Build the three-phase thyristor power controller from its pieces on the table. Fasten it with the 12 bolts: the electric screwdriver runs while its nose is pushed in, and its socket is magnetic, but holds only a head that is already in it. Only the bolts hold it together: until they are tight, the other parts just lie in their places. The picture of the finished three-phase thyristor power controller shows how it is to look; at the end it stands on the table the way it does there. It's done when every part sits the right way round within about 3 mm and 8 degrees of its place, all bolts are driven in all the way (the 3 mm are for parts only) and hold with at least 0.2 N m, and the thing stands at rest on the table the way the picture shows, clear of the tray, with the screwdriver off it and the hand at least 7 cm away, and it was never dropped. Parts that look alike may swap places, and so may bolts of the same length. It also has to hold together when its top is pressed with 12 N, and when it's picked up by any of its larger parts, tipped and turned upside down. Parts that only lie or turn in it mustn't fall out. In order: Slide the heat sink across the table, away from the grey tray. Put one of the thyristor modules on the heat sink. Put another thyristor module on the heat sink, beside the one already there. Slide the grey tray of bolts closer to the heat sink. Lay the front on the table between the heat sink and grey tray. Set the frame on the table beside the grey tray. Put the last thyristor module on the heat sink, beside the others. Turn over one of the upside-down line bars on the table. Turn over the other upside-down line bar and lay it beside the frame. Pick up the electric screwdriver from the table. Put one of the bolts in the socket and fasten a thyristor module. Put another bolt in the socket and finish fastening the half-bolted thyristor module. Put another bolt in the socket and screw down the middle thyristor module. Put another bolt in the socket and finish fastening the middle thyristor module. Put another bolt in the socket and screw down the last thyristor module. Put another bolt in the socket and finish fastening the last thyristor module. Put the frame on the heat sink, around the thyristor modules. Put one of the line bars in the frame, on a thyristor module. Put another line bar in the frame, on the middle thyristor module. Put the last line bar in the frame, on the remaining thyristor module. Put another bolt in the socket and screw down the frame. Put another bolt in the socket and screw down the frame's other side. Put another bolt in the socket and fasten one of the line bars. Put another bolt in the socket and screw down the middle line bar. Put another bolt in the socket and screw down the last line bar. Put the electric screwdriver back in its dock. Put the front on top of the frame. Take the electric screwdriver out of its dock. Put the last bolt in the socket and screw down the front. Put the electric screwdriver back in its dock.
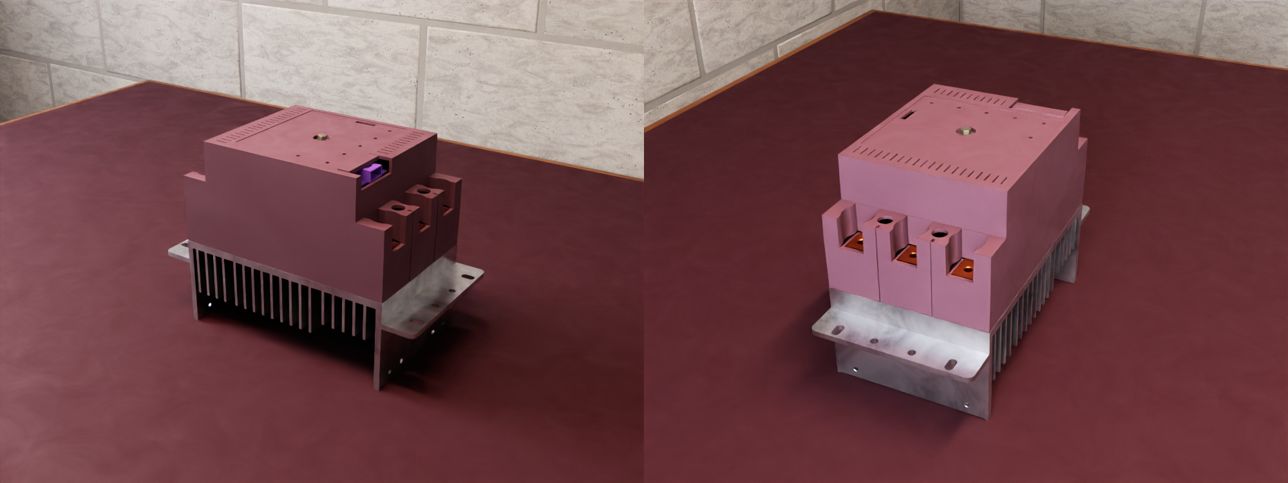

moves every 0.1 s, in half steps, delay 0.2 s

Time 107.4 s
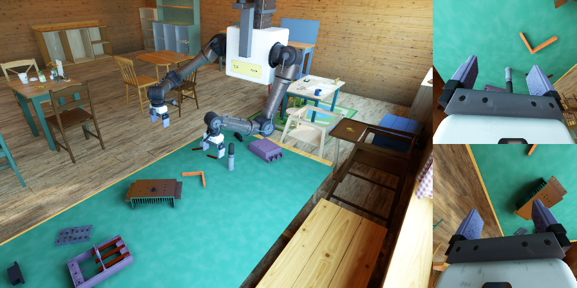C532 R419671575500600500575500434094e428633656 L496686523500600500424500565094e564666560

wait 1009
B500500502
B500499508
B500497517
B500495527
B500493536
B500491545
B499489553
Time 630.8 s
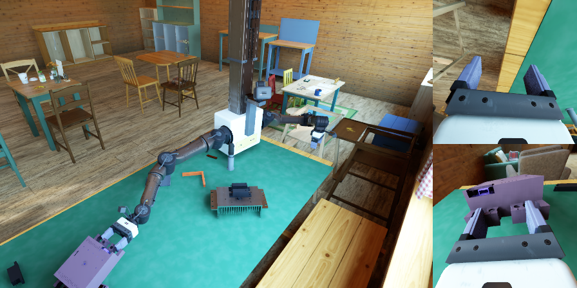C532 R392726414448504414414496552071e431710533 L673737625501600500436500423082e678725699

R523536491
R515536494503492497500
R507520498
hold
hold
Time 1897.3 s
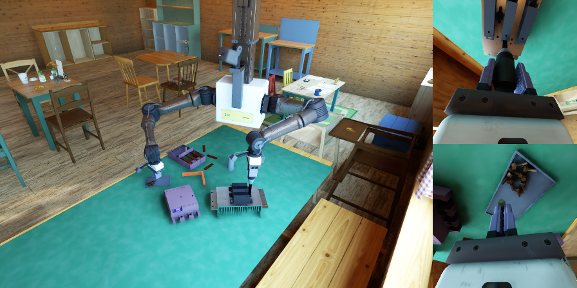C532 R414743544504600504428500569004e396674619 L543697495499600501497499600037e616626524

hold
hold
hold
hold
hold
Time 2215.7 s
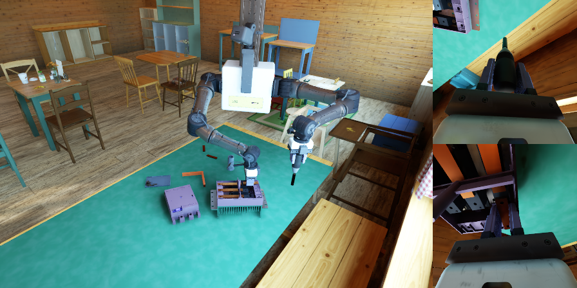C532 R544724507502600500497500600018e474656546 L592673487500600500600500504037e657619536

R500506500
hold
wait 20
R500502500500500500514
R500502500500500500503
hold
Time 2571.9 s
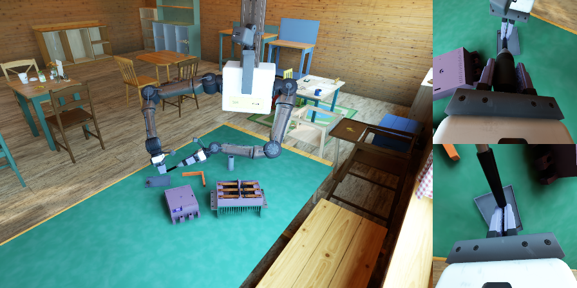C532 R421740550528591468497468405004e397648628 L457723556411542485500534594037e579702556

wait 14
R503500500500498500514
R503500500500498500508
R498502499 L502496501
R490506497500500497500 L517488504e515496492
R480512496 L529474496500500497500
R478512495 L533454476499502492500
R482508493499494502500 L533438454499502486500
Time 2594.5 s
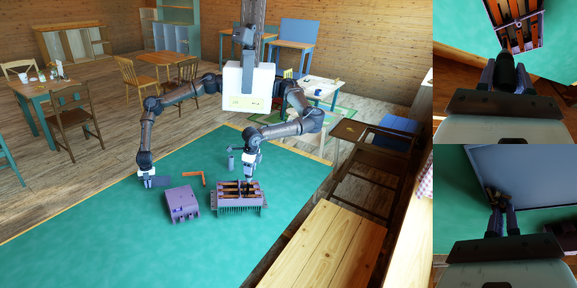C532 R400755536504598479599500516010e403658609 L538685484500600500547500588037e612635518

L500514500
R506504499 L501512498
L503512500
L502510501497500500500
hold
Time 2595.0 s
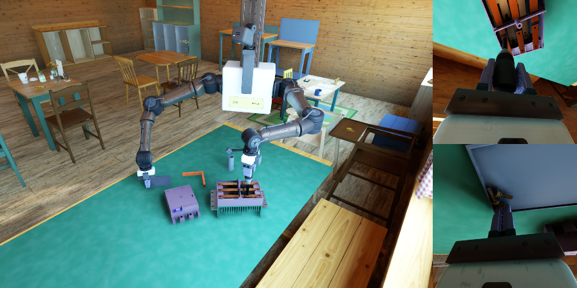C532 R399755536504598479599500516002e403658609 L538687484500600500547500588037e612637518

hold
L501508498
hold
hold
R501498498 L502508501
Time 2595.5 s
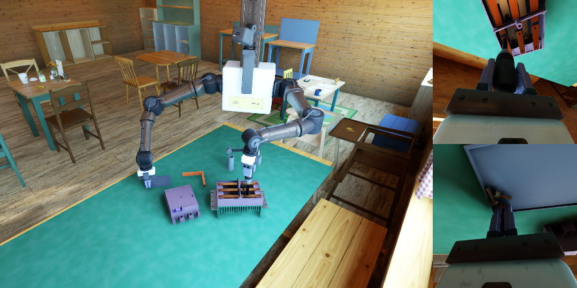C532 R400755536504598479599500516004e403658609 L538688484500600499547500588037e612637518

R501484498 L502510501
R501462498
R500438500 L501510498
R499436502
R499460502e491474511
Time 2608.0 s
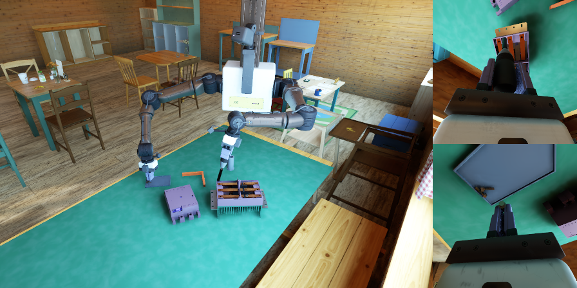C532 R404742539506598482596490475004e400651615 L508674498473596487531521593037e601633518

R514498509506538492500 L430544572504492529500
R512498510506536492500 L436544574506492531500
R514500511506536492500 L442546576507492532500
R514500511506536492500 L445548576507492532500
R514500509506536492500 L443550575507490532500e478578526
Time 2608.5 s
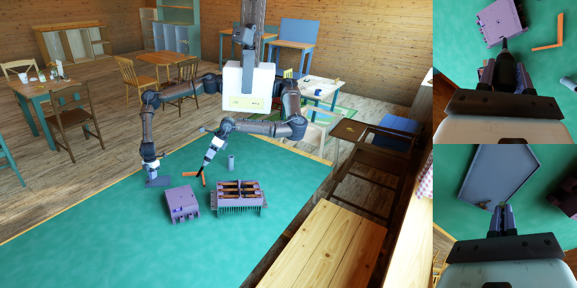C532 R408742542507599485581486443004e400651616 L489685516450585486517526595037e594648520

R514500509505536494500 L444550573510490532500
R514500509505536494500 L446550575512492533500
R514500509506536492500e498494499 L450556576513492534500
R514500509508536494500 L454560574512492533500
R514498509508536494500 L458564566513492531500
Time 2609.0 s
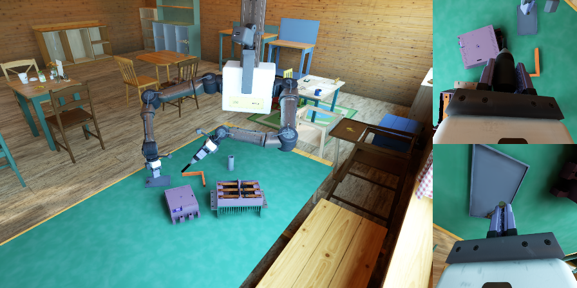C532 R411742545509599488557485419004e399651618 L474698536429569487502521598037e588669528

R515500510508536494500 L461568559513494529500
R515502510507536495500 L463566545511494522500
R516502508507536495500 L461556528506496515500
R512500507507532495500 L463540511
R507498504505526497500 L467528499500500503500
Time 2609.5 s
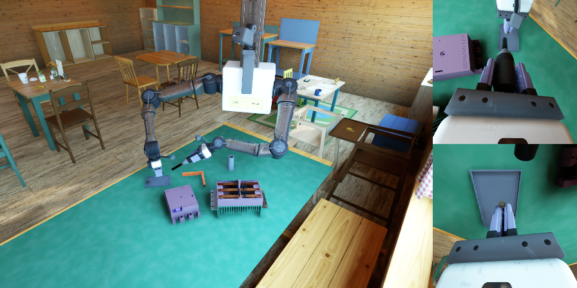C532 R415742547511599491530488405004e399650618 L464714551415551489493510599037e584695546

R503498503504516498500 L478514498
R502500501 L491506498
R502500501500502500500
hold
hold
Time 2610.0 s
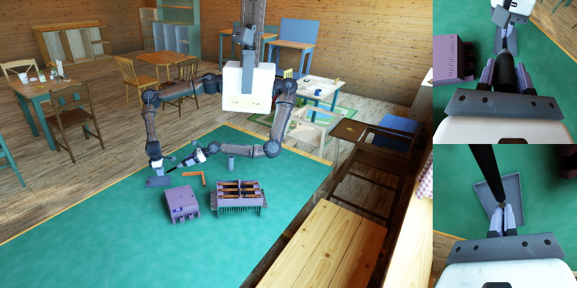C532 R417742549512599493507492401004e399651618 L456722553413547489491507599037e578698552

hold
hold
L500498500500500503500
hold
hold
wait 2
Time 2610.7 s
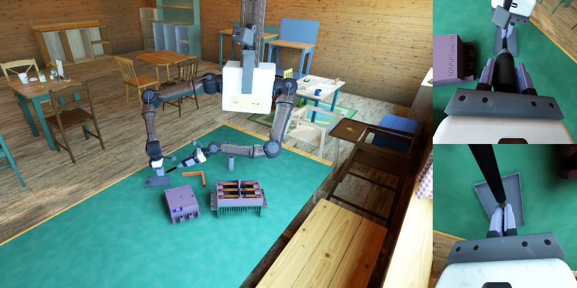C532 R417742549512599493507492401004e399651618 L456722553412547489491507599037e578698552

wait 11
R501500498500500500504
R507498498
R510494498
R508494499
hold
hold
hold
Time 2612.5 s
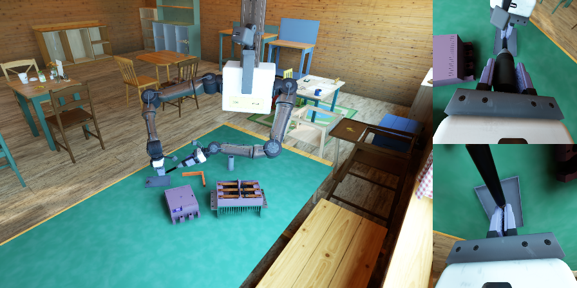C532 R419742549512599493507492401004e399650618 L456722553412547489491507599037e578698552

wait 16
R501498498
R503496500
R506494499
R507494501
R507494501
R510494500
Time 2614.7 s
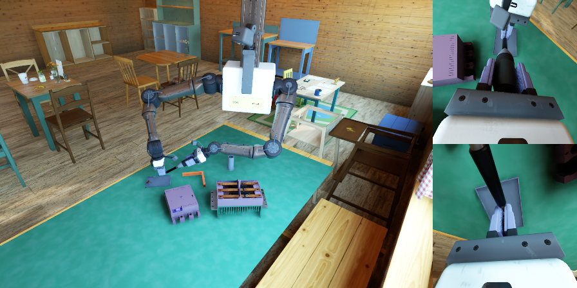C532 R419741549512599493507492401004e399650618 L456722553412547489491507599037e578698552

R513494500
hold
R508494499
hold
R506498499
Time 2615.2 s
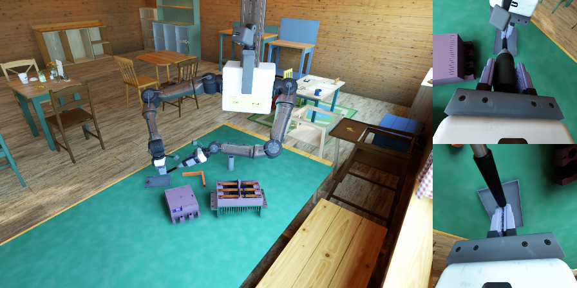C532 R421740549511599493506492401003e399650619 L457722553412547489491507599037e579698552

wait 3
R506498499
hold
R501500498
hold
R501500498
hold
hold
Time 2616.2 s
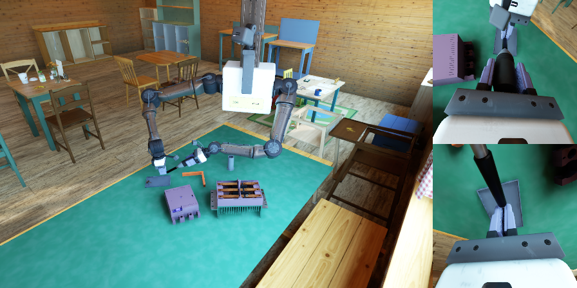C532 R421740549511599493507492401004e399650619 L457722553412547489491507599037e579698552

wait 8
R496502499
R487506497
R480510496
R477512496
R486508498
R496506499
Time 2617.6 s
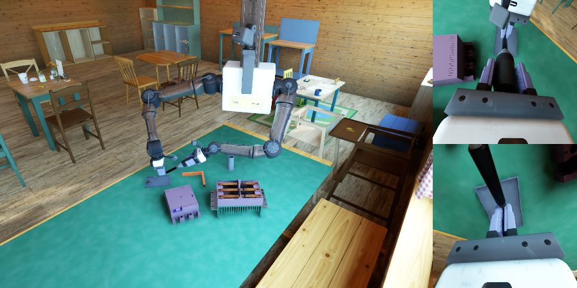C532 R418741548512599493507492401004e399650618 L456722553412547489491507599037e578698552

hold
hold
hold
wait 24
R502498501501498493500
R507498501500496482500
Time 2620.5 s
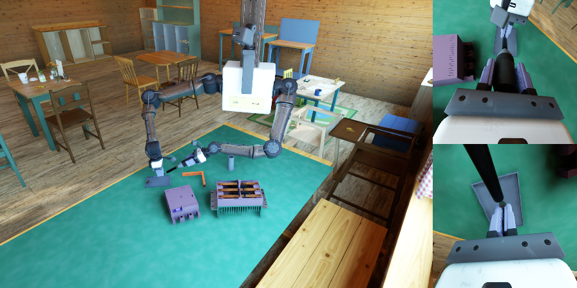C532 R417743548512599493507492401004e399651618 L456722553412547489491507599037e578698552

R510498500500494474500
R513498500500494472500
R511496499499494479500
R506496499499498489500
hold
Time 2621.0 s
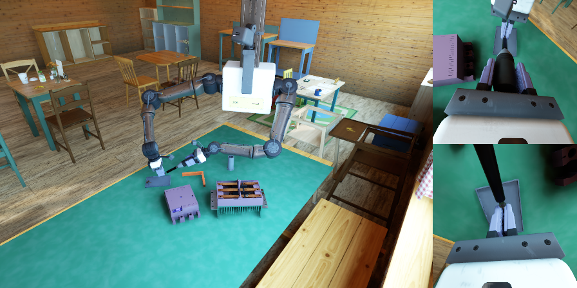C532 R419742548528596494509491401004e400652618 L456722553412547489491507599037e578698552

hold
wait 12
R500500500
R502500501
R506500502
R507498504
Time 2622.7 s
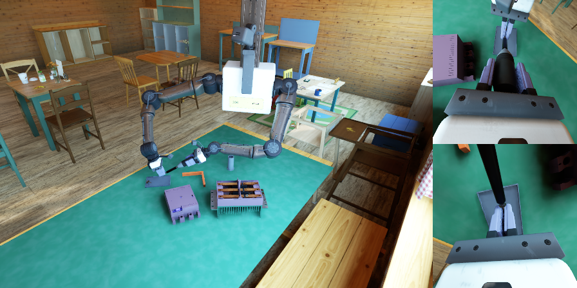C532 R420742548533594494510490401004e400652618 L456722553412547489491507599037e578698552

R509496502
R507494501
R511494499
R513494500
R510494500
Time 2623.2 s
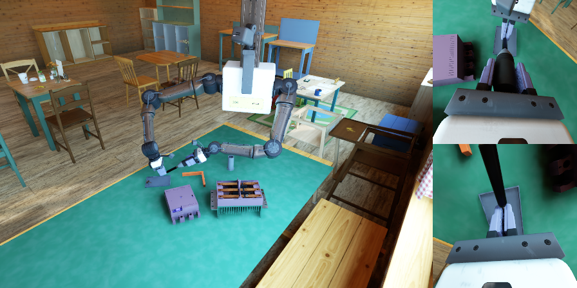C532 R421741549532595494509490401004e399652619 L457721553412546489491507599037e579698552

hold
R507496501
hold
R504498498
R504500498
hold
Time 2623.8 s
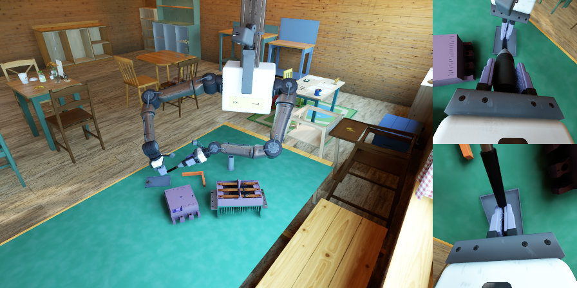C532 R422741549532595494509490401004e399652619 L457722553412546489491507599037e579698552

hold
R503498500
R500498500
hold
hold
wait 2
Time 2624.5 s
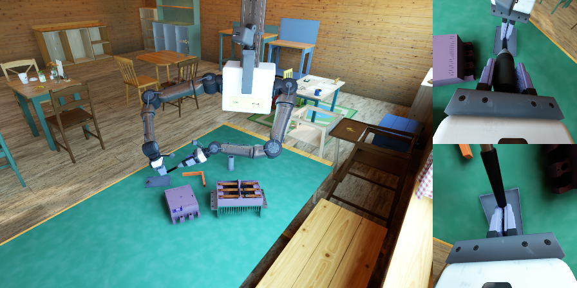C532 R422741549532595494509490401004e399652619 L457722553412546489491507599037e579698552

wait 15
R503500500501498498515
R503500500501498498508
R498502499e499496494 L501496498
R488508498 L516490500
R474512497499498502505 L528476497498500499500
R474514497497492500500 L535454490498502493500e525466461
R481512495493482502500 L532434474496504486500
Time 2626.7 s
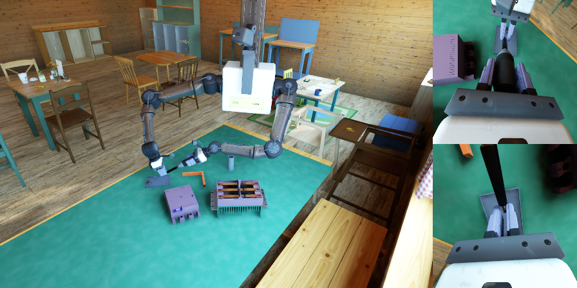C532 R421742549533594494510491401015e399652618 L458721553412547489491507599037e580698551

R485510493491468505500 L529420459494506479500
R491508495486456507500 L531418450492508475500
R495506496485450508500 L539420447493508471500
R497504495485448508500 L547426440493506468500
R495504493485448508500 L552432434493506468500
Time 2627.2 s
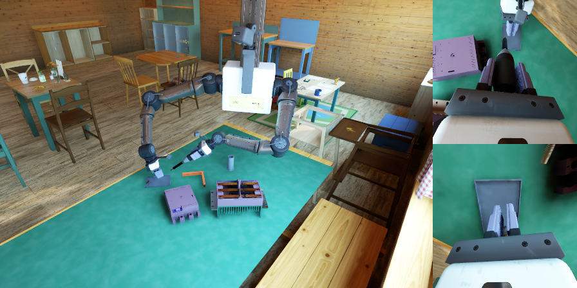C532 R416745548531595495527486405010e400653616 L465707548418557490495511599037e584682536

R494504495485450508500 L553436433493506468500
R493504499486450507500 L555440431494504466500
R494504501488450508500 L557444431496502468500
R491502498488450508500 L562446432497500469500
R493502496488448508500 L566448433497498469500
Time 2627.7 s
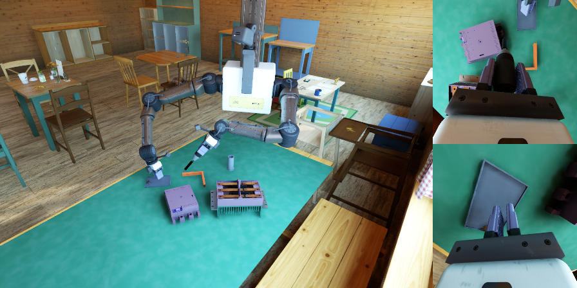C532 R415746546526596496571477434010e401655616 L480688530440579489506518598037e588656523

R491502495488448508500e501496493 L572448435497498469500
R490502497488448508500 L575448438499496470500
R490500497491450508500 L578450437500494472500
R490500497491450508500 L578452440502494473500
R490498497491448508500 L580452444505492473500e532446496
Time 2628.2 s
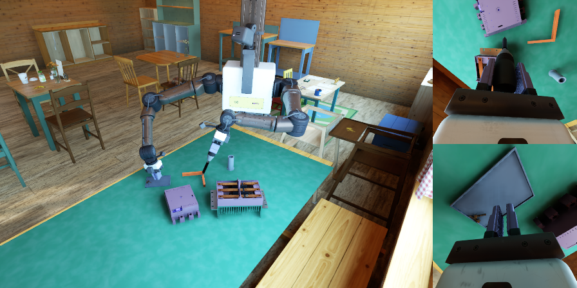C532 R413746546521598496595479476010e401654614 L497675513464593487510517598037e595639519

R487498497491448508500 L585450448506490474500
R485498496492448509500 L586450452509488476500
R486500498492448509500 L591458456511486478500
R486498498494448508500 L594478469514484480500
R484496497494448508500 L588502479516486484500
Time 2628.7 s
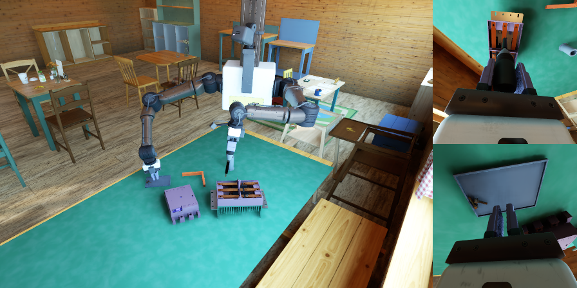C532 R410746545515599497596486524010e401654614 L518663500488599490506511599037e604627518

R483496496494448508500 L560536487512490492500e539514503
R483494496495448509500e497494497 L535558492505494497500
R480494499495448509500 L514568499
R478490498495450509500 L504560501
R484498500496460507500 L500552500501500498500
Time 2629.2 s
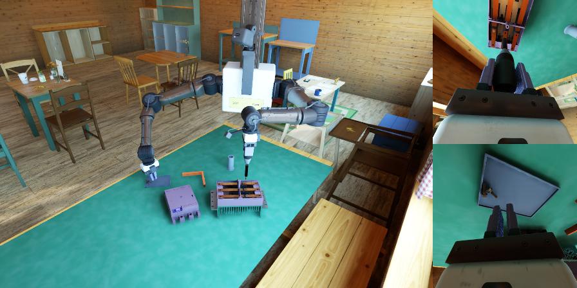C532 R406746544510600498575494566010e401655614 L537668495500600500497500600037e615628518

R490498500498472506500 L502532501
R496500499500486503500 L500514500
hold
hold
R500500500500500500500
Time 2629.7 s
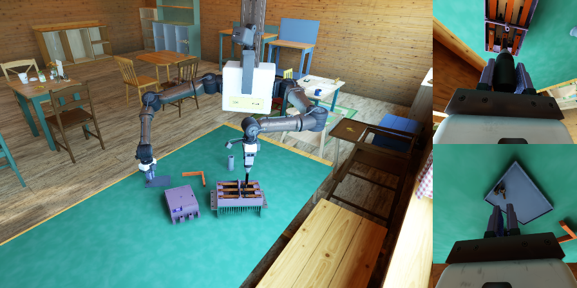C532 R402744544505600497551500586010e401653614 L537679495500600500497500600037e615634518

hold
hold
hold
hold
hold
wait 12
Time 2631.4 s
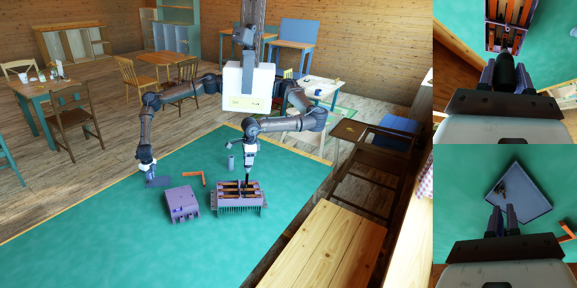C532 R402744544505600497550500586010e401653614 L537679495500600500497500600037e615634518

hold
hold
hold
hold
hold
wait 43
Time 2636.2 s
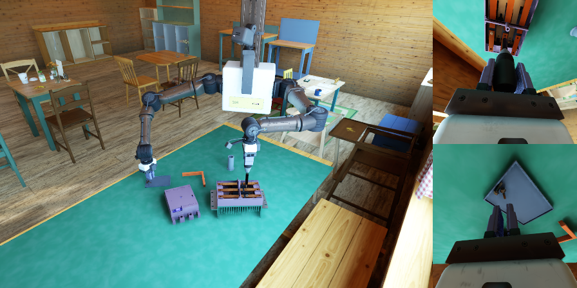C532 R402744544505600497550500586010e401653614 L537679495500600500497500600037e615634518

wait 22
R500500500500500500505
R501500498498494493500
R503498500494486479500
R504498501490476465500
R504498501485468456500
R506498499480468455497
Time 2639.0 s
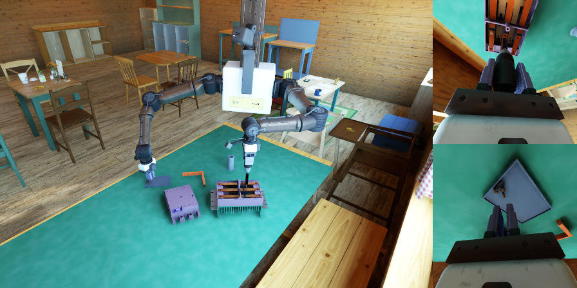C532 R403744544509600497548499588010e401653614 L537679495500600500497500600037e615634518

R504498498481474461500
R503500500486482476500
R503500500493492489507
R501500498
hold
